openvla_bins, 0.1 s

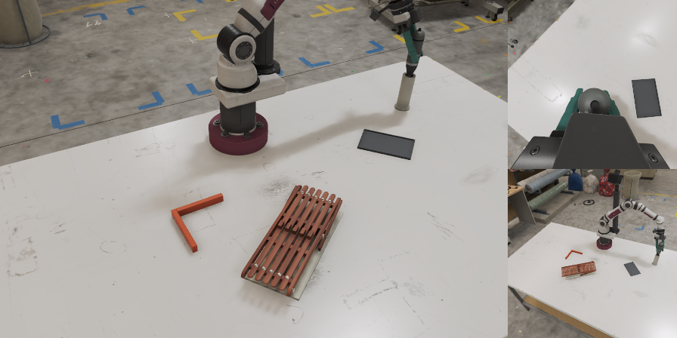R 479 -333 1436, 41 84 37, -51 54 -67, 35. Camera 827, 0 -78 -63

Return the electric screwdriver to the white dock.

128 130 129 128 128 128 81
